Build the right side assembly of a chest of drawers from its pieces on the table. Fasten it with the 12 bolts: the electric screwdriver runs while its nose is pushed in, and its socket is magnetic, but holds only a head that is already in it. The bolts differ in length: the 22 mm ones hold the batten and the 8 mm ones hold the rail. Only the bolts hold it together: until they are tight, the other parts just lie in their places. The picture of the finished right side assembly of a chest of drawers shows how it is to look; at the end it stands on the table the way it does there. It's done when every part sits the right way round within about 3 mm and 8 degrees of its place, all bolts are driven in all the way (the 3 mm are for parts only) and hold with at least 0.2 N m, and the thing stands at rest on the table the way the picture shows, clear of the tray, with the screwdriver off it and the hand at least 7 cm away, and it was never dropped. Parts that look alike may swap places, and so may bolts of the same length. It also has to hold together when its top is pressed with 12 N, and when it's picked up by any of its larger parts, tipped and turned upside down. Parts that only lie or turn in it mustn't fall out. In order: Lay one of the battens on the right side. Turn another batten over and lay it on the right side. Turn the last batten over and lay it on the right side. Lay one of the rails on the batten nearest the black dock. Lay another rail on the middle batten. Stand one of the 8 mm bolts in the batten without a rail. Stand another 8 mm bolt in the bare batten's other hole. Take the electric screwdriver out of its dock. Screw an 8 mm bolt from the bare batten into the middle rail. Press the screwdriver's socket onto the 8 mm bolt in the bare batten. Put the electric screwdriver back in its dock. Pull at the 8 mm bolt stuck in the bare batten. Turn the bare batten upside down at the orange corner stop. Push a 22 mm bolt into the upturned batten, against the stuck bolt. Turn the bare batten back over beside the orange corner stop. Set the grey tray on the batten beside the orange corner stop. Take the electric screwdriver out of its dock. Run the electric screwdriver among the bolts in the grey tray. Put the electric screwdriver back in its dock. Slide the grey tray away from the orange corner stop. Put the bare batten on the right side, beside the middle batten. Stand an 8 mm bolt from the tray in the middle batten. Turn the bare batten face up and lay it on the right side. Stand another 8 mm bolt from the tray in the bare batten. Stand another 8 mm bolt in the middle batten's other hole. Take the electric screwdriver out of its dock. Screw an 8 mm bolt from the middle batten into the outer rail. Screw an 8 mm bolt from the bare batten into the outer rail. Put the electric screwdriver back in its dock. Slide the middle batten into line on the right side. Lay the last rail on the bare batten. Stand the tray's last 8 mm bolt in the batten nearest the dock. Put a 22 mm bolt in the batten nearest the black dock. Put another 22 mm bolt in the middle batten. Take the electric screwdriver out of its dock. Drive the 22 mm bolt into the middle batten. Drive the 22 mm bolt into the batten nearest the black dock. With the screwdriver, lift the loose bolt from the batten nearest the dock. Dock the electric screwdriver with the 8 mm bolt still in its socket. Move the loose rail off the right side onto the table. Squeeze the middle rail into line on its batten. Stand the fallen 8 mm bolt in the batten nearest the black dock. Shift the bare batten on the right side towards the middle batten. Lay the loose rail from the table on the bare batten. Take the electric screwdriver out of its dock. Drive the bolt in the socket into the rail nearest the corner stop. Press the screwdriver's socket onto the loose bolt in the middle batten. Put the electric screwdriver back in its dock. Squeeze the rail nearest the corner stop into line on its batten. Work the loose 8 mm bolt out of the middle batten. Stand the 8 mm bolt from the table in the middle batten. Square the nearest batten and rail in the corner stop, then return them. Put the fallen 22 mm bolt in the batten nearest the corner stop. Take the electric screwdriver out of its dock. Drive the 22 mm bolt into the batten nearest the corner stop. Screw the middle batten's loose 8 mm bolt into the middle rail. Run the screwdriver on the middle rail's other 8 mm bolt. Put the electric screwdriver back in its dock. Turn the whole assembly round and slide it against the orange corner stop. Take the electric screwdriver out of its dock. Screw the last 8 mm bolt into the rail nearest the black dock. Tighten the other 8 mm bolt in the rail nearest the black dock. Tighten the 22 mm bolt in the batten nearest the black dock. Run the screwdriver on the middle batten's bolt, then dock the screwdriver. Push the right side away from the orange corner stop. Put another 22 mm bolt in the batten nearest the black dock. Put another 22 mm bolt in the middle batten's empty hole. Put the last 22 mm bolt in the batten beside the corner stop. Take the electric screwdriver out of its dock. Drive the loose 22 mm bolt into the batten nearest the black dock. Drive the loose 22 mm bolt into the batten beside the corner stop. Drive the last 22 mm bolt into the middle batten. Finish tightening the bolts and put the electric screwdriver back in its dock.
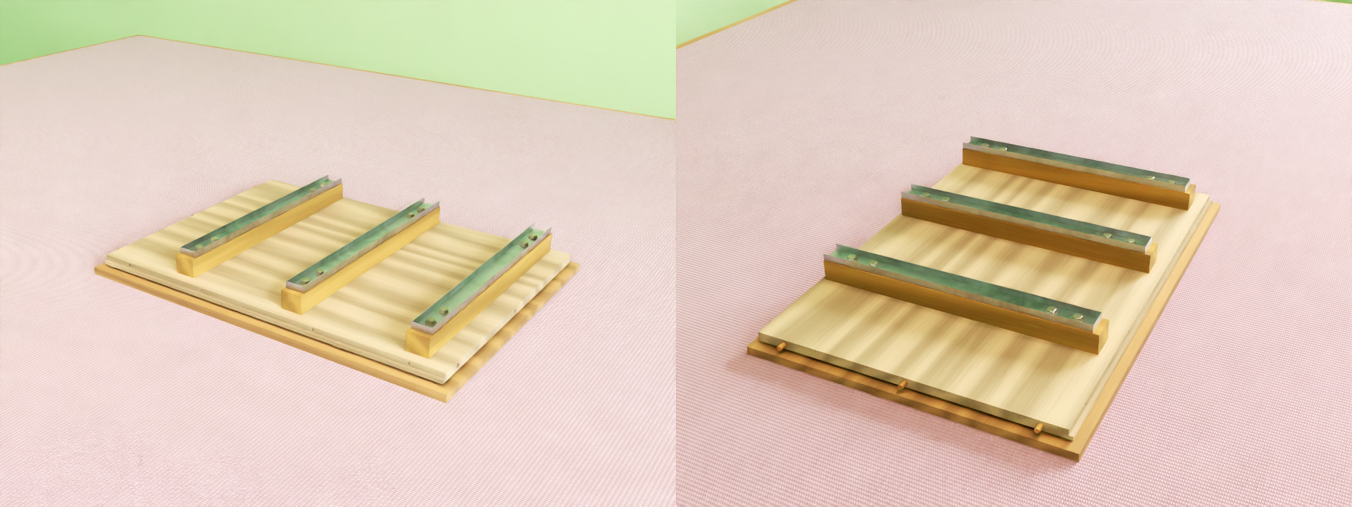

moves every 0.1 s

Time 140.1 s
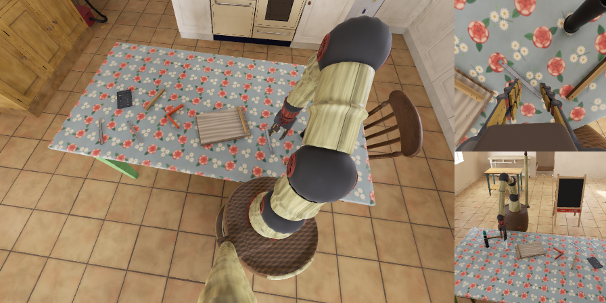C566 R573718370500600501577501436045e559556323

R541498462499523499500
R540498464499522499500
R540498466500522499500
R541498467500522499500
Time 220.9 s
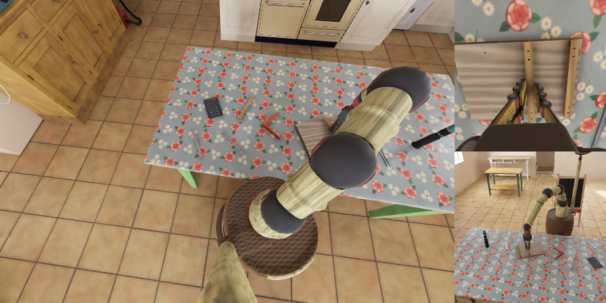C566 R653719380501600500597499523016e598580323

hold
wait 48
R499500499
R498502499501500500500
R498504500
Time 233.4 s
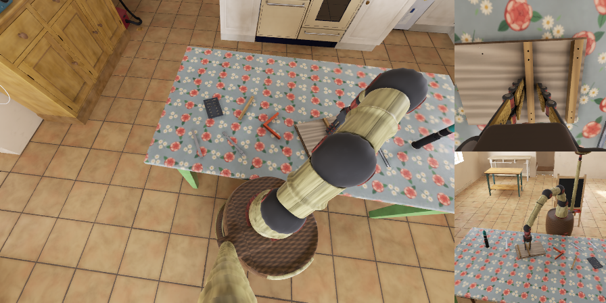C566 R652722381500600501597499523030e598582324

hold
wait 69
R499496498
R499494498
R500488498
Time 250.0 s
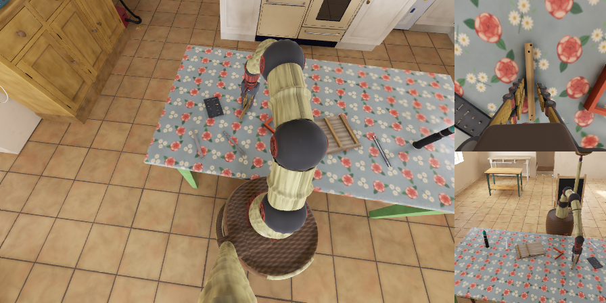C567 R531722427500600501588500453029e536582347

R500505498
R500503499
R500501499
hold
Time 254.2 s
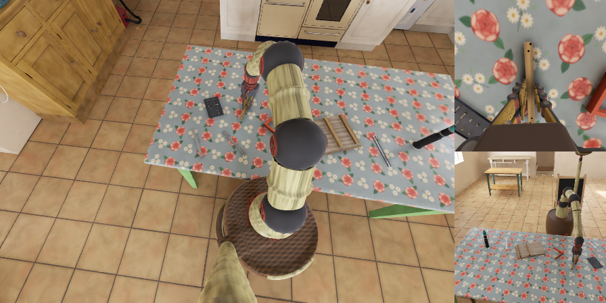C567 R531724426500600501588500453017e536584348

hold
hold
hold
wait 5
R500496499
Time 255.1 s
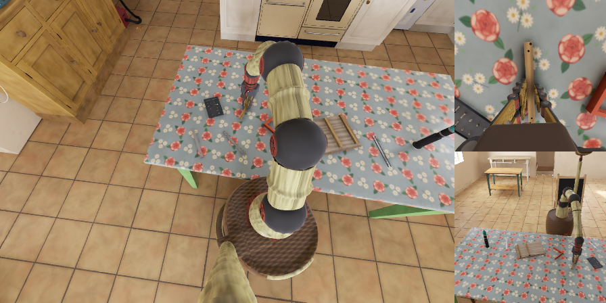C567 R531724426500600501588500453016e536584348

R500493499
R500488499
R500483499
R501478498501499501500
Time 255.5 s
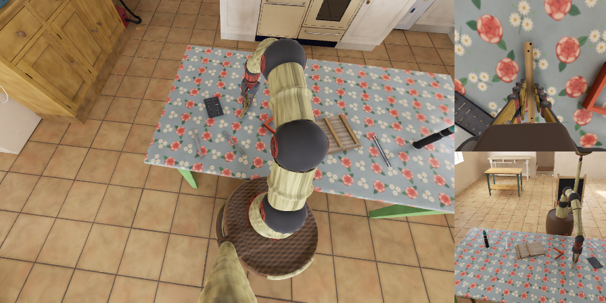C567 R531719427500600501589500453016e536581347

R503476495502498503500
R509476490503497507500
R517479484505495512500
R525485479507493517500
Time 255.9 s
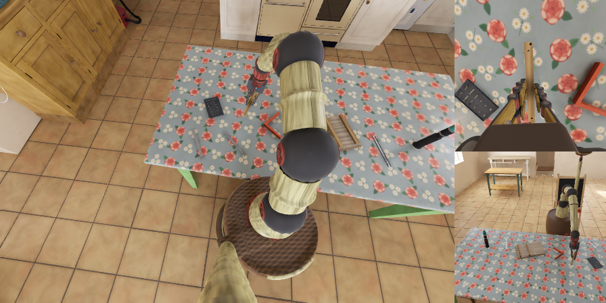C567 R537710422487599507590514459016e542572340

R532492474508492521500e539498478
R536496472508491523500
R537498471508490525500
R537495474508489527500
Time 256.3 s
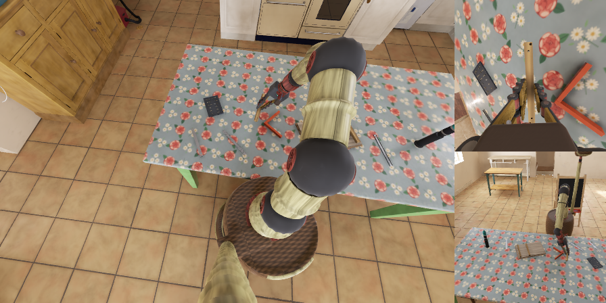C566 R551706411454588514584548475016e559570331

R536498472507489528500
R536499472506489528500
R535500472505489528500
R532501473504490526500
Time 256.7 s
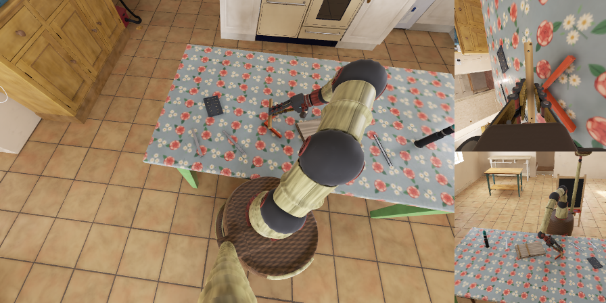C566 R566706400422562510561579492016e581583332

R527505476503492522500
R520509480501494517500
R512514487500495511500
R505517493500497507500
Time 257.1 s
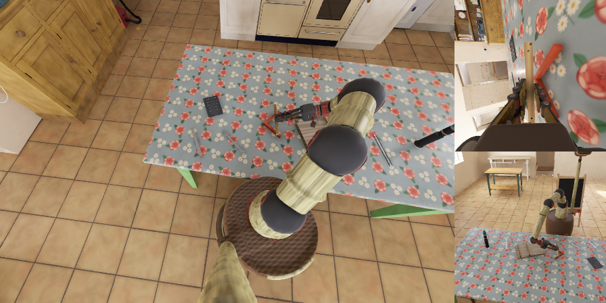C566 R573711393410543504543590498016e594600335

R501517497
R500515498
R499509498
R499504498e499510500
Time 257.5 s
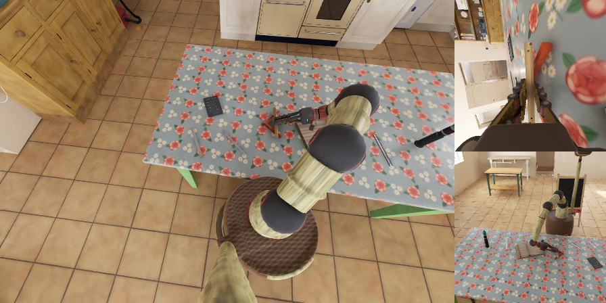C566 R573717393409541503541591498016e596607337

R500501499
hold
hold
hold
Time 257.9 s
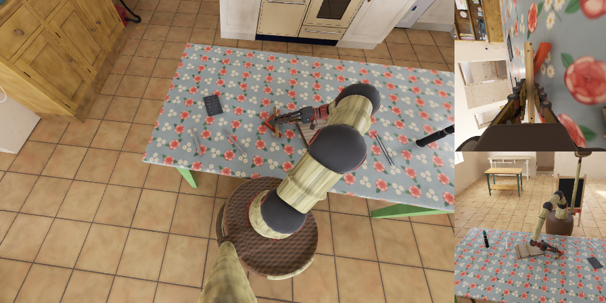C566 R574715393409541503541591498016e596606336

hold
R499499499
hold
R499500498
R500501498
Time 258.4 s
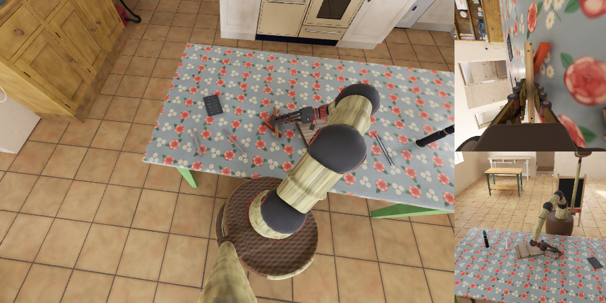C566 R574716393409541503541591498016e596606337

hold
R500498499
hold
hold
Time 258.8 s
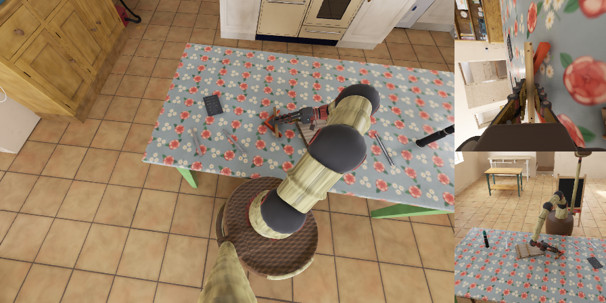C566 R574716393409541503541591498016e596606337

hold
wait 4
R499499498
hold
R499499498500500500515
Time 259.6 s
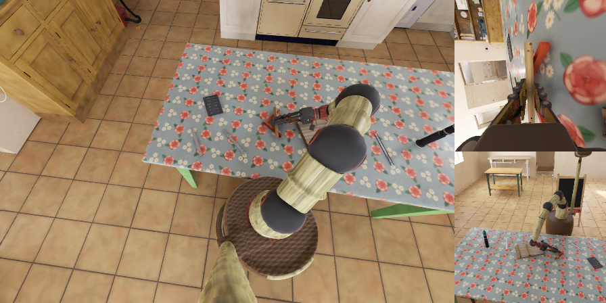C566 R574716393409541504541591498016e596606336

hold
hold
hold
hold
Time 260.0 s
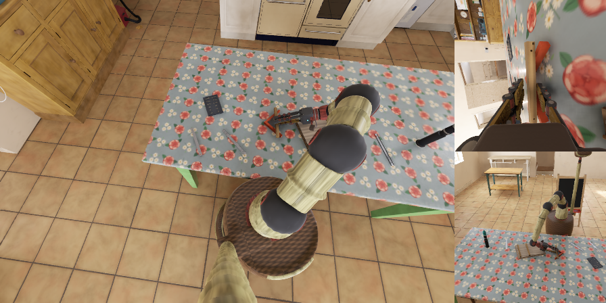C566 R574716393409541504541591498032e596607336

hold
hold
R501498499
R502497499
R504495499
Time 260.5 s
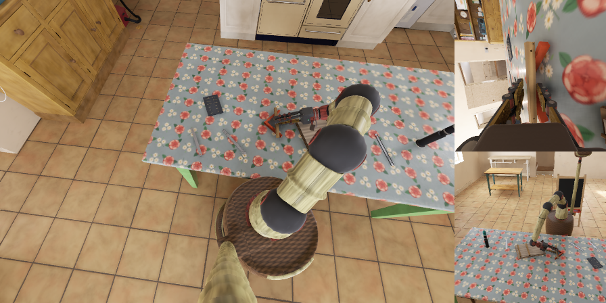C566 R574716393409541503541591498031e597607336

R506494499
R508493499500500499500
R508492499500500497514
R506491498500500492500
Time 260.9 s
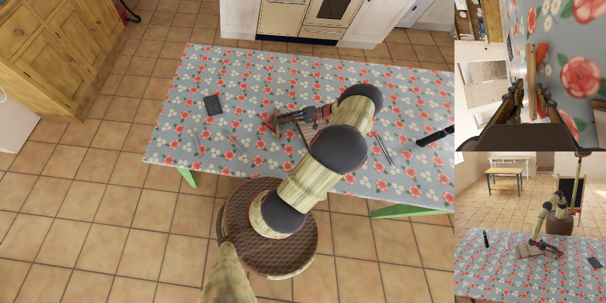C566 R577714393410543504543590498031e597605335

R503491498500500487500
R500489499499500482500
R497488499499499477500
R494487499499499473500
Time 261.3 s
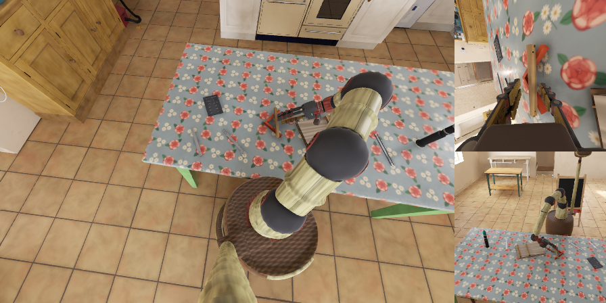C566 R578711393420560504560580497045e589589331

R493487499499500471500
R493488499498500470500
R493488499498499470500
R493489499498499471500
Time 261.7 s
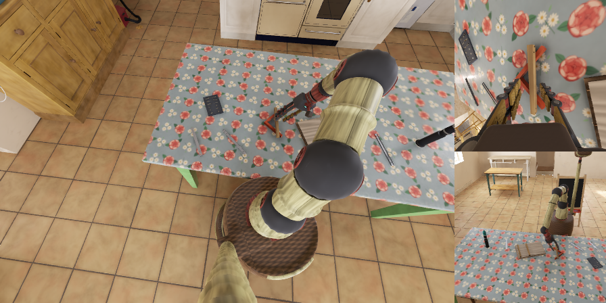C566 R576706393457590502590543497045e572570324

R493489499498500472500
R493491499499500475500
R494492499499500479500
R496495498499500485500
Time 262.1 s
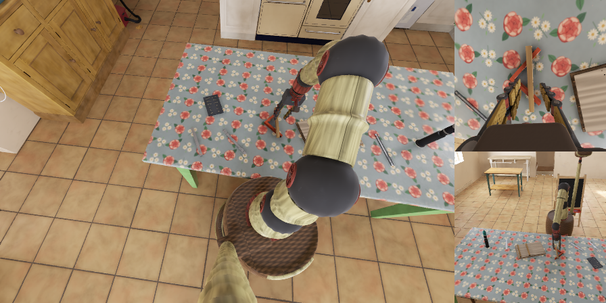C566 R574702393492600501600508496045e558561319

R498496499500500491500
R499498498500500496500
hold
hold
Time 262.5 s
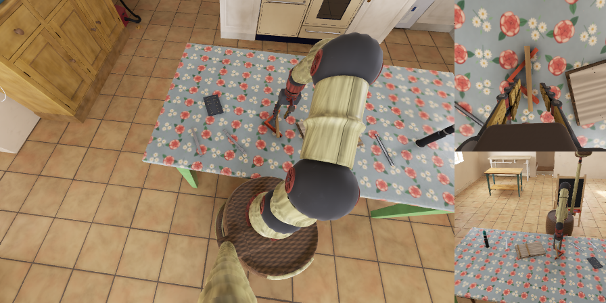C566 R573701393500600501600500496045e555559318

hold
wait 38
R499499499500500499488
R499501499
R498505499
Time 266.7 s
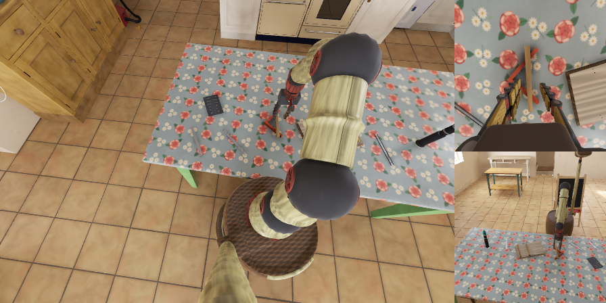C566 R573702393501600501600499496045e555560319

R498510499
R497513499500499500500
R497515498500499500484
R498515498
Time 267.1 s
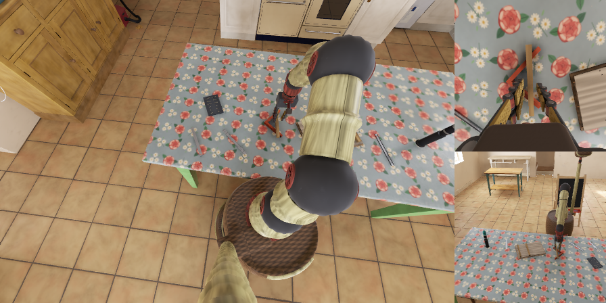C566 R572708393501600501600499497026e555563322

R499513499
R500509499
R500505499
R500502499
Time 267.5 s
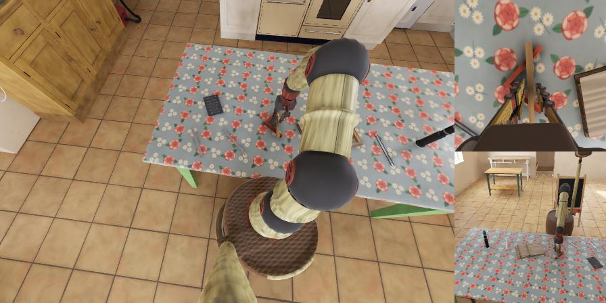C566 R572713393501600501600499497026e556565324

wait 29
R499498499500500500474
hold
hold
hold
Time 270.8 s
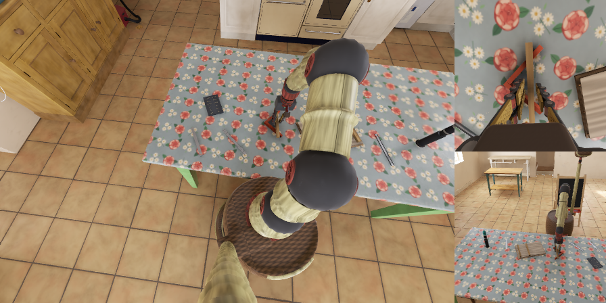C566 R572713393501600501600499497026e556566324

hold
hold
hold
hold
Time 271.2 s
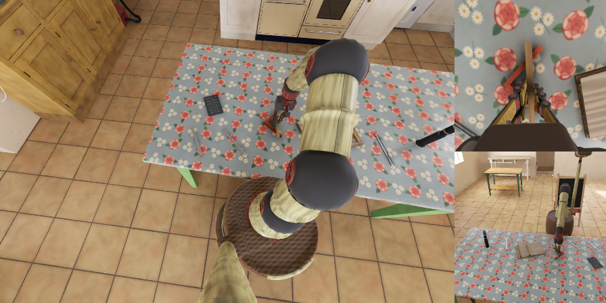C566 R572713393501600501600499497014e556566324

hold
hold
hold
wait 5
R500498499
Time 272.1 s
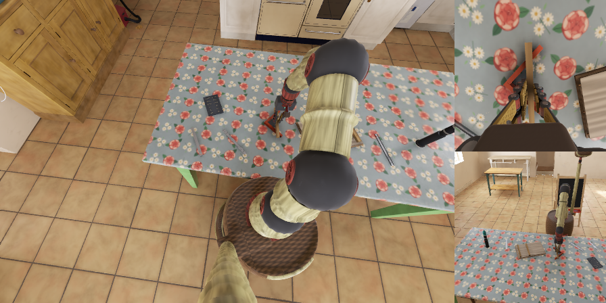C566 R572713393501600501600499497014e556566324

R500496499500500502500
R500494499500500504500
R501493499501500508500
R502493499501500514500
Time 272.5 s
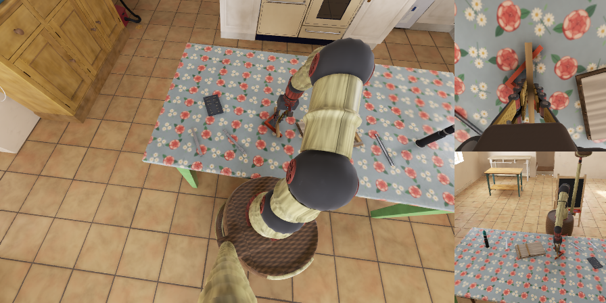C566 R572712393495600501600505497014e558565324

R503494499501500521500
R503496500501500526500
R503498500501500529500
R503499500502500530500
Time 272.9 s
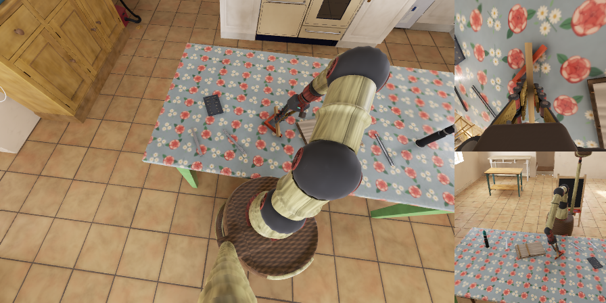C566 R574711393456590501590544497014e570571326

R502500499502501530500
R501501499502501530500
R501502499502500529500
R501503499501500526500
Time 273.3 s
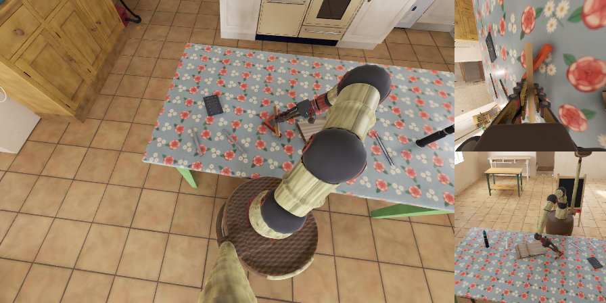C566 R574712393424564503564577498014e586587332

R500504499501501521500
R499504498501501515500
R499503497501500509500
R499502498500500504500
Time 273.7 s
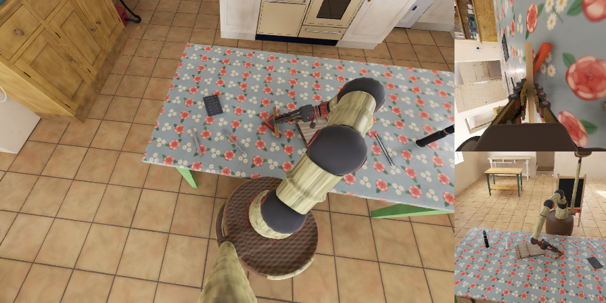C566 R574714393413549503548587498014e594600335

R499500499500500502500
hold
hold
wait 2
R499499498
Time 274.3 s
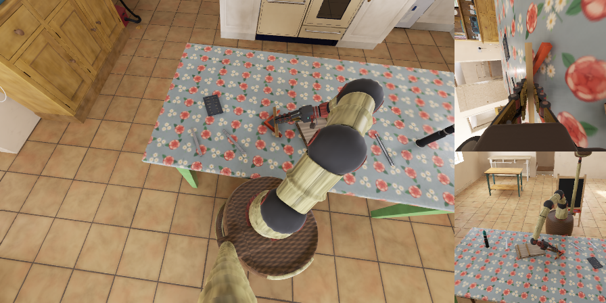C566 R574715393412548503547588498014e595601336

R499500499
R500501499
hold
R500500499
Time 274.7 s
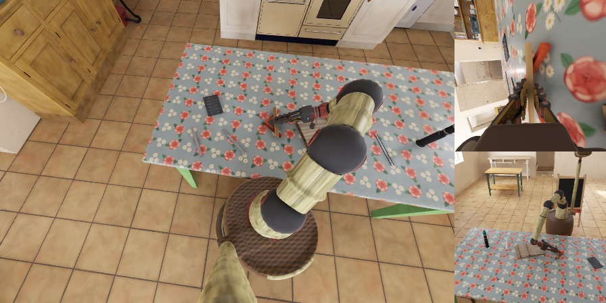C566 R574716393412547503547588498014e595602336

R499498499
hold
hold
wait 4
R499499498
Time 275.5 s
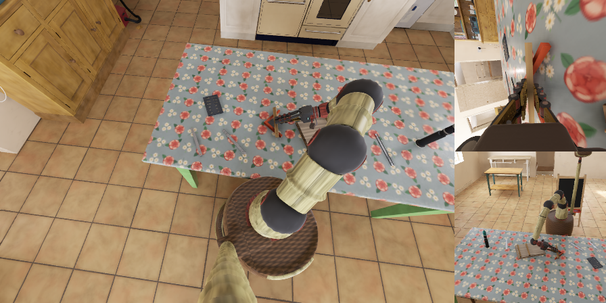C566 R574716393412548503547588498014e595602336

hold
R499500498
R499500499500500499515
hold
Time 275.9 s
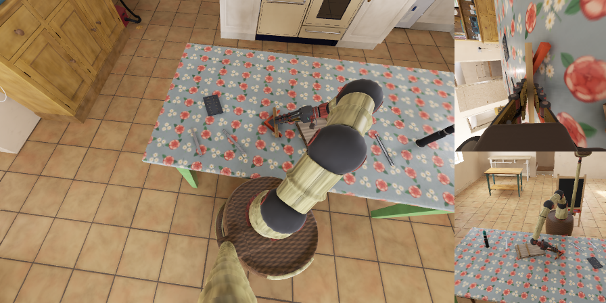C566 R574716393412548503548588498014e595602336

hold
hold
hold
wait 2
R499498499500500500500
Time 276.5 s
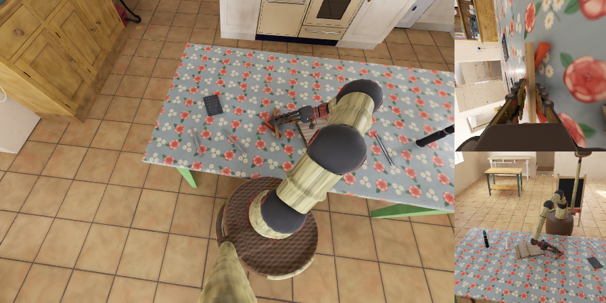C566 R574716393412548503548588498027e595602336

R500497498
hold
hold
R500498499
R501497499
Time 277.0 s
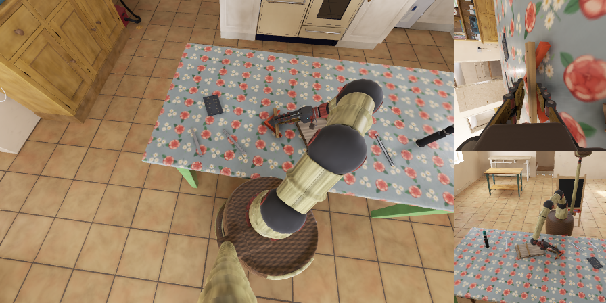C566 R574716393412548503548588498029e595602336

R503496499
R505495499
R507493498500500499500
R508492498500500498516
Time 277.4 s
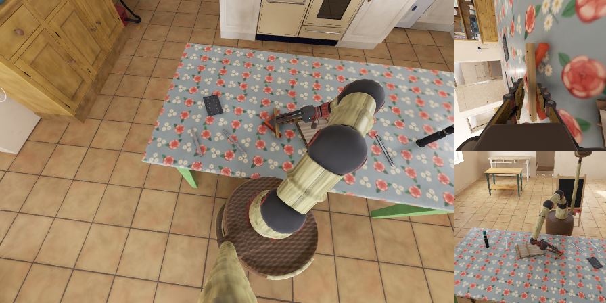C566 R576715393412548503548588498029e596601335

R506490499500500495500
R504490499500500490500
R501489500499500484500
R498488499499500479500
